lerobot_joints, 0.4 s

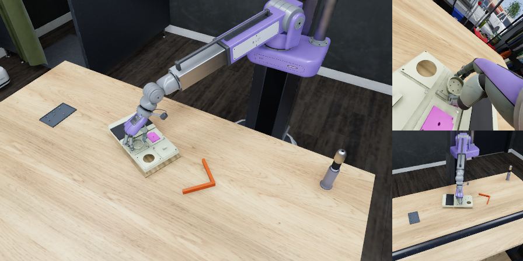R joints 27 79 212 4 -42 -7, 765 -333 63, -1 0 -100, 93 -37 -1, 44, tips 15 19 122, 24 79 123, 6 78 123, -8 28 64, -17 31 57. Torso joints 660. Base. Camera 1427 284 1021, -63 -33 -71, -47 88 1
{"j1.pos": 26.7, "j2.pos": 78.7, "j3.pos": 211.5, "j4.pos": 3.8, "j5.pos": -41.8, "j6.pos": -6.9, "grip.pos": 48, "thumb_x.pos": 14.8, "thumb_y.pos": 18.9, "thumb_z.pos": 122.0, "index_x.pos": 23.7, "index_y.pos": 78.7, "index_z.pos": 123.3, "middle_x.pos": 6.3, "middle_y.pos": 77.9, "middle_z.pos": 122.8, "ring_x.pos": -7.6, "ring_y.pos": 28.3, "ring_z.pos": 63.9, "little_x.pos": -16.9, "little_y.pos": 31.3, "little_z.pos": 56.6, "t1.pos": 660.0, "forward.pos": 0.0, "left.pos": 0.0, "turn_left.pos": 0.0}

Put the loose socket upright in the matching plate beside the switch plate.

{"j1.pos": 26.7, "j2.pos": 78.7, "j3.pos": 211.3, "j4.pos": 3.8, "j5.pos": -41.9, "j6.pos": -6.9, "grip.pos": 50, "thumb_x.pos": 15.1, "thumb_y.pos": 17.8, "thumb_z.pos": 121.7, "index_x.pos": 23.7, "index_y.pos": 79.7, "index_z.pos": 123.3, "middle_x.pos": 6.3, "middle_y.pos": 78.9, "middle_z.pos": 123.0, "ring_x.pos": -7.6, "ring_y.pos": 28.3, "ring_z.pos": 63.9, "little_x.pos": -16.4, "little_y.pos": 31.4, "little_z.pos": 57.2, "t1.pos": 660.0, "forward.pos": 0.0, "left.pos": 0.0, "turn_left.pos": 0.0}
